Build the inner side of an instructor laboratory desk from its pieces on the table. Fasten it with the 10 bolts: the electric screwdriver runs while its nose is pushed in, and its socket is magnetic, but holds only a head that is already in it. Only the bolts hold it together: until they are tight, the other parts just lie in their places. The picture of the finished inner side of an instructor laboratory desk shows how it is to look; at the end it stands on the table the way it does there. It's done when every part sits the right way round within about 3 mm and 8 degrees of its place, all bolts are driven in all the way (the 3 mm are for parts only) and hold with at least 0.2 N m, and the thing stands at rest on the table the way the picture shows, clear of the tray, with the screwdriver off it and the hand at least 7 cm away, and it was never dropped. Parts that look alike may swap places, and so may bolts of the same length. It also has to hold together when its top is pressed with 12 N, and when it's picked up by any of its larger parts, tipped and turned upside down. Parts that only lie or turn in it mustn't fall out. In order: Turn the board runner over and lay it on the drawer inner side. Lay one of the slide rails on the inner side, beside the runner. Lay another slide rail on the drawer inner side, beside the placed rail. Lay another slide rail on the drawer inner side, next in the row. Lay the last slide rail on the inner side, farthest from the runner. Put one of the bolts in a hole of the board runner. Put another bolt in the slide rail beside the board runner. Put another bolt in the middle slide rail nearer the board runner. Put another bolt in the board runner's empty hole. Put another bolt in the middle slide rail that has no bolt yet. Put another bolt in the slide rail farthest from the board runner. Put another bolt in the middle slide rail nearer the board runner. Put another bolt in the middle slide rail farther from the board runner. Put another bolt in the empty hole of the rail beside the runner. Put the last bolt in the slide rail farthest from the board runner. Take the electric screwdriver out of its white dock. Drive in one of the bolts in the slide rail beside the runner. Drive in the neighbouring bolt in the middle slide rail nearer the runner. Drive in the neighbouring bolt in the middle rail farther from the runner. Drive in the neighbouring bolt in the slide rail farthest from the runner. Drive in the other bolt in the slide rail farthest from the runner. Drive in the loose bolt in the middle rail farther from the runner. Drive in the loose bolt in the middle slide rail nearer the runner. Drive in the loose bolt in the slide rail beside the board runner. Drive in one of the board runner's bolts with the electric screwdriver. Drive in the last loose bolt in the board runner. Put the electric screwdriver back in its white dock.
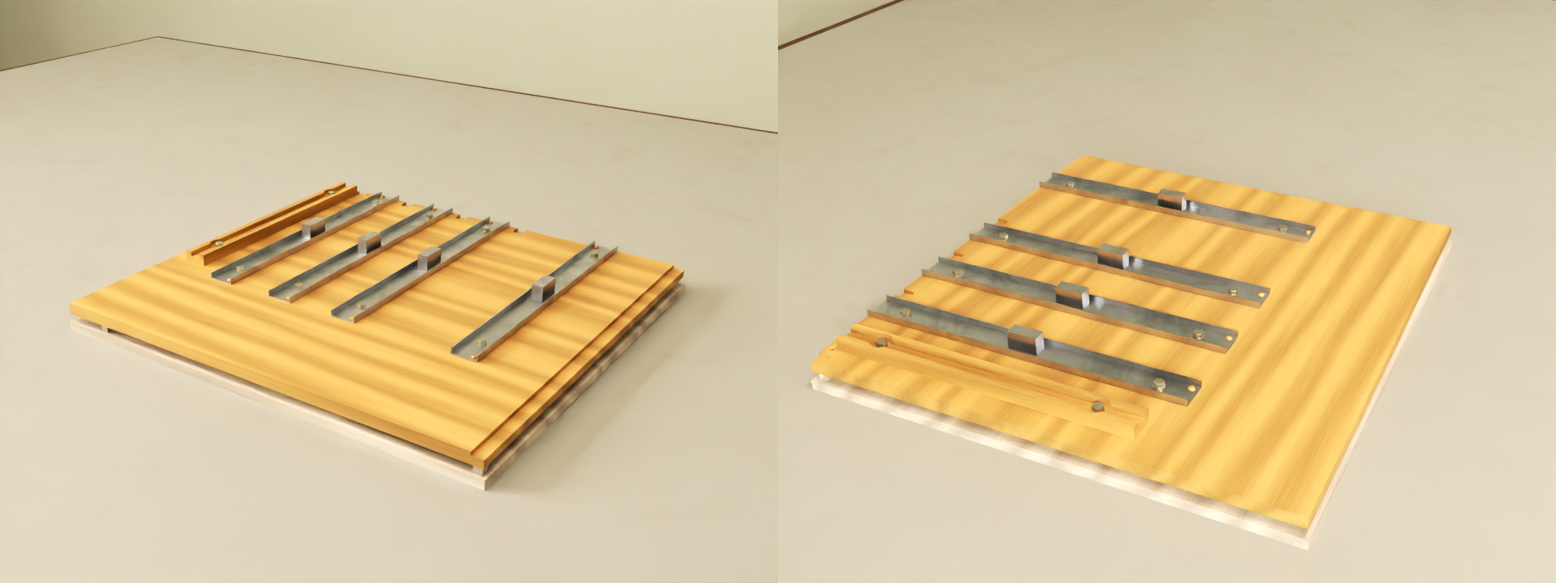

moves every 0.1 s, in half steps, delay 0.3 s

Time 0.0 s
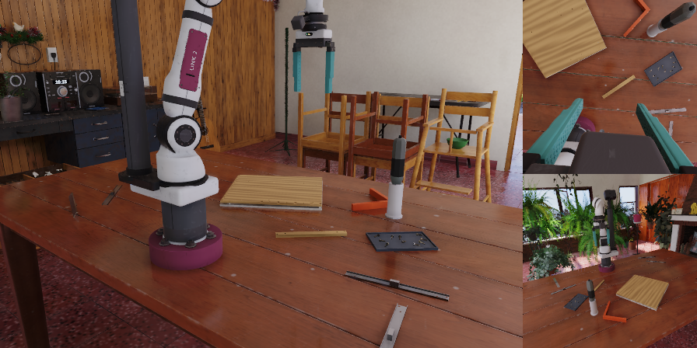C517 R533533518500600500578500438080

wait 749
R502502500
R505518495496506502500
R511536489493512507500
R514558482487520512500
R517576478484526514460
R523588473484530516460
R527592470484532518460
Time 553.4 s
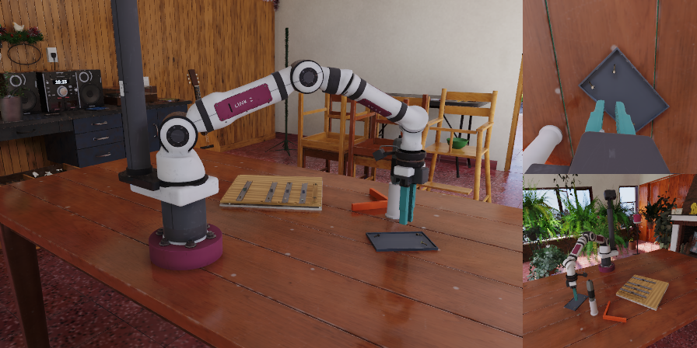C517 R591611491503600498428501431016

R502504500498498498500
hold
hold
hold
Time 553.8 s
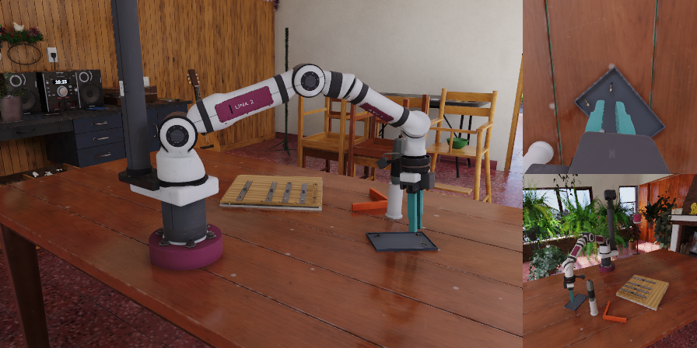C517 R594614487507600493430500428016

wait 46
R502502498500502500494
R505510495500506500500
R511518491500508500500
R513522490500508500500
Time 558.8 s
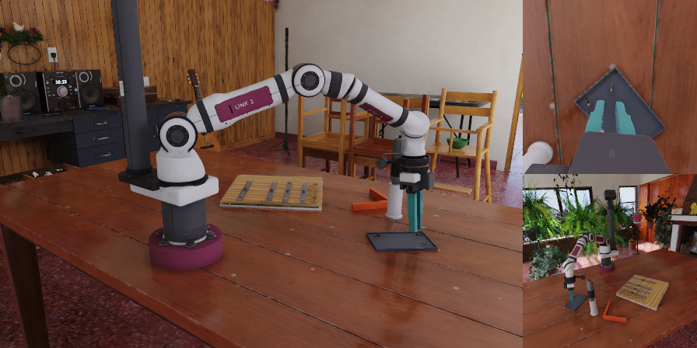C517 R594614487507599493431500428016

R511522493500508500500
R505522495
R502518498500502498500
R500512500
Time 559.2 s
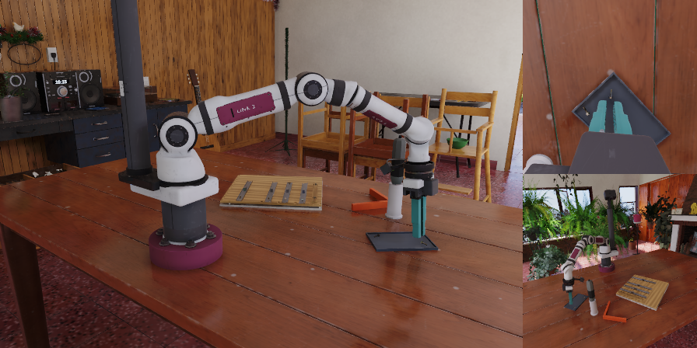C517 R596618486507599492427500432010

R500508500
hold
R500502500500500500490
hold
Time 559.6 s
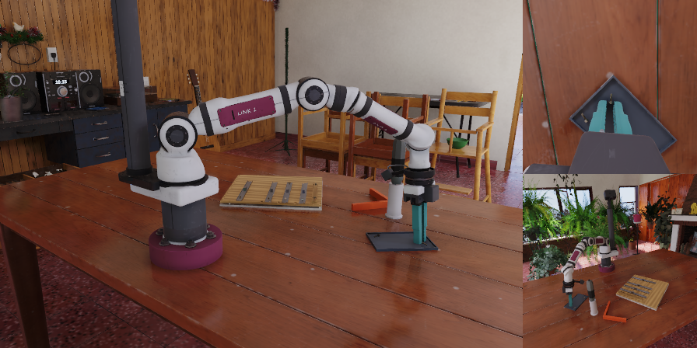C517 R597621485507599492426500433010

hold
hold
hold
hold
hold
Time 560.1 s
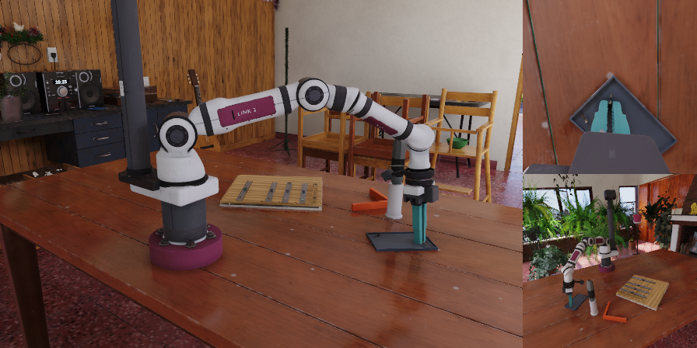C517 R597621485507599492426500433006

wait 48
R500500500
R498486502
R495468509502502502500
R477462529509504507500
R454468550514508514500
R435480573520510518500
R424492588525512521500
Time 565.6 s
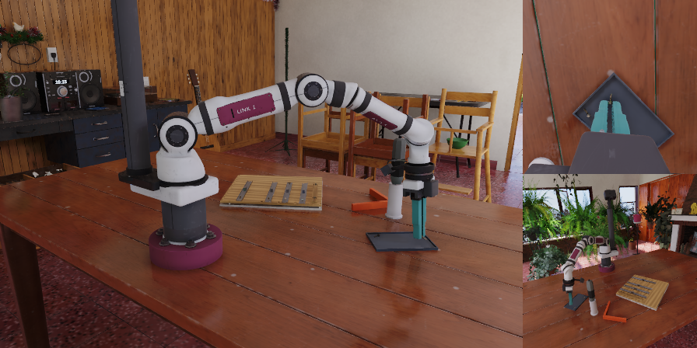C517 R596617487506600493425500434006

R419498595527512523500
R417498597529514523500
R421498597531514520500
R427496594531514520500
